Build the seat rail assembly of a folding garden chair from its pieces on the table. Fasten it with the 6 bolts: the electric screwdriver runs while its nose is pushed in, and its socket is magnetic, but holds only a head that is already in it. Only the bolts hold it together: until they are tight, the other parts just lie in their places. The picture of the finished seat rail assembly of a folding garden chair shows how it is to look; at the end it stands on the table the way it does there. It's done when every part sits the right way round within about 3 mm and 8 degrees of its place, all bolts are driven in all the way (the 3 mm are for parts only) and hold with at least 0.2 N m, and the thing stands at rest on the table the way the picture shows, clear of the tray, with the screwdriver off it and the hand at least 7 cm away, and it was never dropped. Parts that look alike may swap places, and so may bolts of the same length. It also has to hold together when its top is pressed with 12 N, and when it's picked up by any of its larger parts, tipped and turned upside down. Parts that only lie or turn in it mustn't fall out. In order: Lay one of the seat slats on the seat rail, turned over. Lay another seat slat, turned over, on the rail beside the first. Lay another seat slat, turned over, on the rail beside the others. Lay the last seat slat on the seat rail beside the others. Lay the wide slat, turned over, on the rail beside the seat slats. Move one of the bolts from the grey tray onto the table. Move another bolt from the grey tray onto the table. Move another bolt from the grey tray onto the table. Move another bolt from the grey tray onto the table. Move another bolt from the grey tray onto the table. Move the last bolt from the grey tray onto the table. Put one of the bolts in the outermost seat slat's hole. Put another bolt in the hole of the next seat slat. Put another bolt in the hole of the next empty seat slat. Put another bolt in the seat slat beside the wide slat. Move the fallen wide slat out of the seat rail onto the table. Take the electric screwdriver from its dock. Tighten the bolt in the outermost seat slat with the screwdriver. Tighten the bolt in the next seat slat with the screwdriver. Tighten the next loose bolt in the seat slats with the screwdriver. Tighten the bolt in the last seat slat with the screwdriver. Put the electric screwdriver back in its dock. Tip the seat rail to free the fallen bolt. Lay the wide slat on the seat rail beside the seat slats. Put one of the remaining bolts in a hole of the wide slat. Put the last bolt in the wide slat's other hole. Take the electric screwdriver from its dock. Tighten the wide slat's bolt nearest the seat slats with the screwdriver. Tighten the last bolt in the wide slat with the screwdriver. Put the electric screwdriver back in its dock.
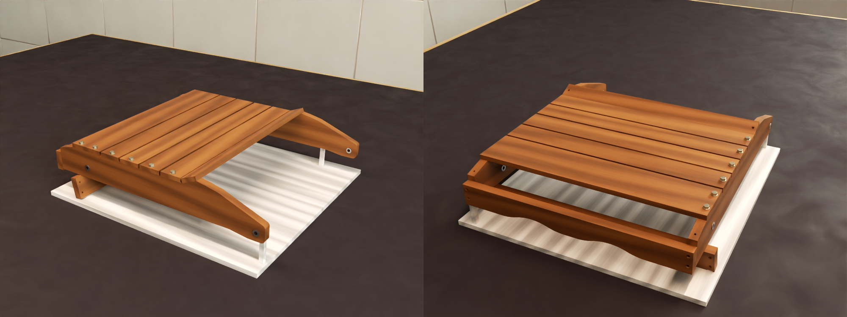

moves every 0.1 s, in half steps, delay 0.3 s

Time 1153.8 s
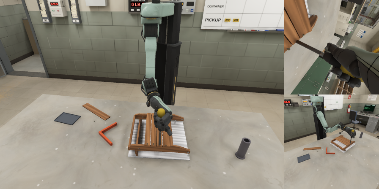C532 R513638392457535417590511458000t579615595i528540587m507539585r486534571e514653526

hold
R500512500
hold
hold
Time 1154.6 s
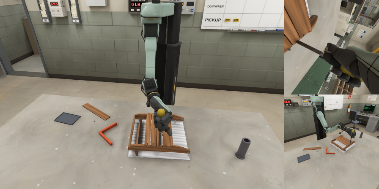C532 R513638392457535417590511458000t579615595i528540587m507539585r486534571e514653526

hold
hold
hold
hold
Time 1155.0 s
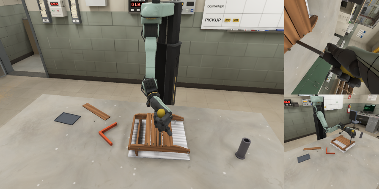C532 R513638392457535417590511458000t579615595i528540587m507539585r486534571e514653526

hold
R502512501
hold
hold
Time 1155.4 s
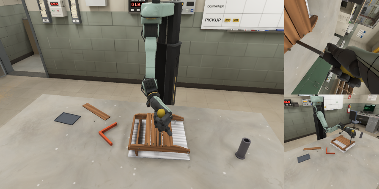C532 R513638392457535417590511458000t579615595i528540587m507539585r486534571e514653526

R500512500
hold
hold
hold
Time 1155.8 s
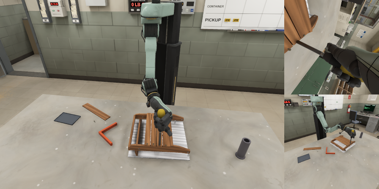C532 R513638392457535417590511458000t579615595i528540587m507539585r486534571e514653526

R502510501
hold
hold
R502512501
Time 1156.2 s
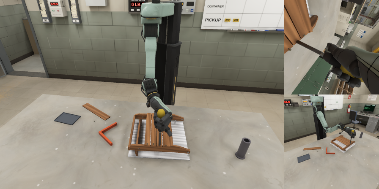C532 R513638392457535417590511458000t579615595i528540587m507539585r486534571e514653526

hold
hold
hold
hold
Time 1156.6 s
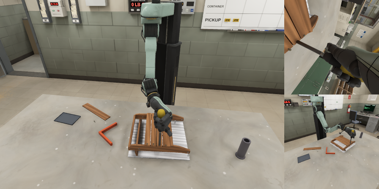C532 R513639392457535417590511458000t579615595i528540587m507539585r486534571e514653526

hold
hold
hold
hold
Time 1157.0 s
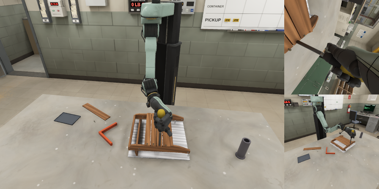C532 R513639392457535417590511458000t579615595i528540587m507539585r486534571e514653526

hold
hold
R500512500i500499495r499503494
hold
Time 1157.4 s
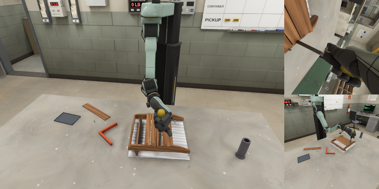C532 R513639392457535417590511458000t579615595i528540587m507539585r486534571e514653526

hold
R502512501m500502493
hold
hold
Rr499504494
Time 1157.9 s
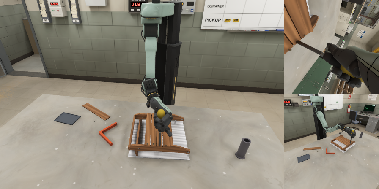C532 R513639391457535417590511458000t579615595i528540587m507538584r486534571e514653526

hold
hold
R500514503
hold
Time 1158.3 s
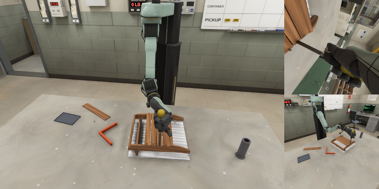C532 R513639391457535417590511458000t579615595i528540587m507538584r486534571e514653526

hold
R500512500
hold
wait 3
R492508504499500494500
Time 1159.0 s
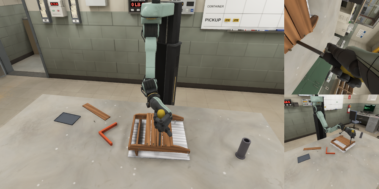C532 R513639391457535417590511458000t579615595i528540587m507538584r486534571e514653526

R482504506497500488500
R471508508496500476500
R463516508495500468500
R458520508495500465500
R460520509495500465500
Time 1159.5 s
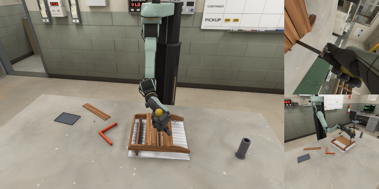C532 R510639392459537416590504457000t579615595i528540587m507538584r486534571e513654527

R468518508496500473500
R479514507497500482500
R490504503
R500494500
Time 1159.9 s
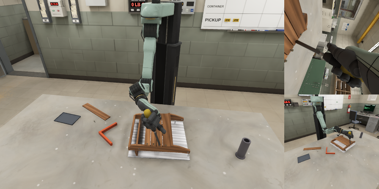C532 R502642394469542415588479457000t579615595i528540587m507538584r486534571e507656531

R503478500
R504466501501500506500
R511466499505500522500
R521476493508500537500
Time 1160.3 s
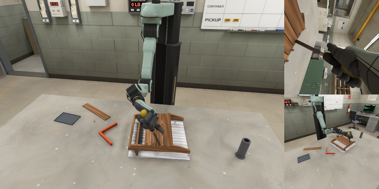C532 R500642394471543414587474458000t579615595i528540587m507538584r486534571e505657532

R522482492509500540500
R519486492508500537500
R511488496506500528500
R508492499503500515500
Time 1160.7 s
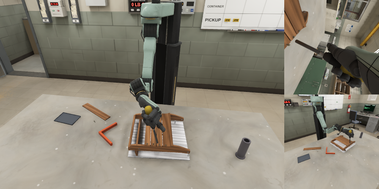C532 R502636393465540415590489458000t579615595i528540587m507538584r486534571e507654528

R504496501503502505500
hold
hold
hold
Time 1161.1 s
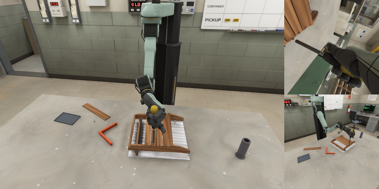C532 R505633392456534417590511458000t579615595i528540587m507538584r486534570e510652524

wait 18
R499502502
R499506502
R500506503
R500506503
